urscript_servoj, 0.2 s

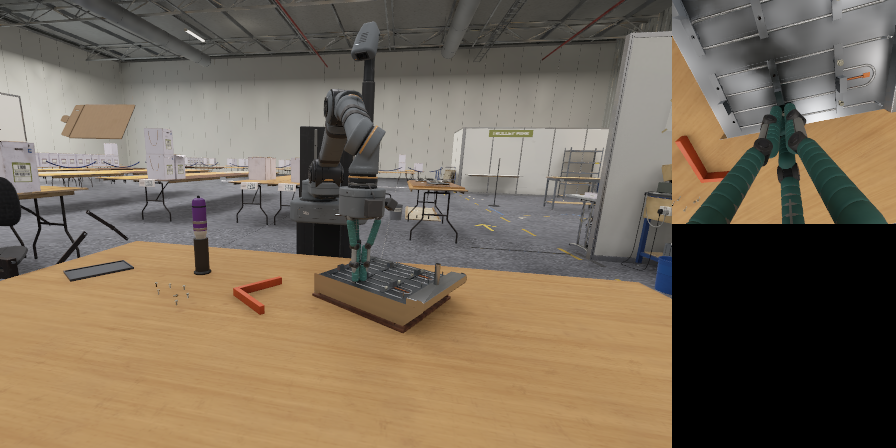R joints -22 -1 43 80 -19 66 7, 607 229 835, 1 -1 -100, 2 100 -1, 6. Torso joints 664. Base. Camera 1297 303 1086, -97 -18 -19, -19 98 2
servoj([-0.3911, -0.0158, 0.7460, 1.4028, -0.3315, 1.1580, 0.1145])
rq_move(243)
set_torso([0.664])
set_base([0.000, 0.000, 0.0000])

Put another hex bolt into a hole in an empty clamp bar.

servoj([-0.3917, -0.0156, 0.7471, 1.4034, -0.3324, 1.1573, 0.1165])
rq_move(255)
set_base([0.000, 0.000, -0.0002])
